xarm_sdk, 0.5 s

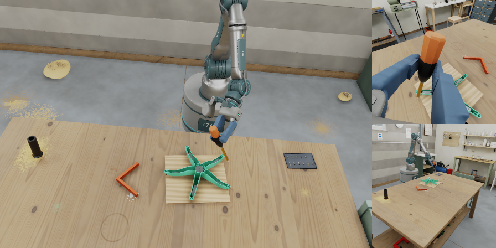R 546 -17 277, 79 -37 -48, -56 -76 -33, 31. Base. Camera 1503 -129 1283, -71 -1 -70, -6 100 6
arm.set_servo_cartesian([546.0, -16.9, 277.4, -145.3, -54.5, -65.6])
arm.set_gripper_position(293)
base.move(0.0, 0.0, 0.0)

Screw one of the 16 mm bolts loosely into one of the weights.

arm.set_servo_cartesian([542.1, -97.5, 263.2, -154.7, -67.3, -73.7])
arm.set_gripper_position(206)
base.move(0.0, 0.2, 0.0)
